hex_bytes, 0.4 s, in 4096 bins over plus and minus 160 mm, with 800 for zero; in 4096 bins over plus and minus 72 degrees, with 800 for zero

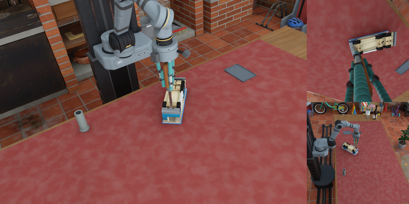R -23 708 982, -1 100 -1, -31 1 95, 32. Base. Camera 906, -8 63 77, 99 13 0

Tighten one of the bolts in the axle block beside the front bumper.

8007FF813800800800FFE800800800
